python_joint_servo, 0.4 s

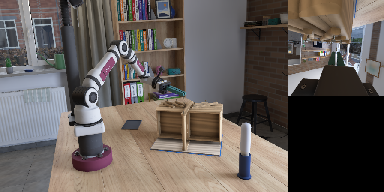R joints -43 48 88 -106 100 -75, 476 121 223, 57 -78 -26, 81 59 0, 6. Camera -18 -1036 523, 24 94 -23, 96 -26 -6
arm.servo_j([-0.743, 0.837, 1.541, -1.844, 1.750, -1.304])
arm.gripper.move(0.006)

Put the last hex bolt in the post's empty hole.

arm.servo_j([-0.736, 0.857, 1.544, -1.866, 1.755, -1.286])
arm.gripper.move(0.000)
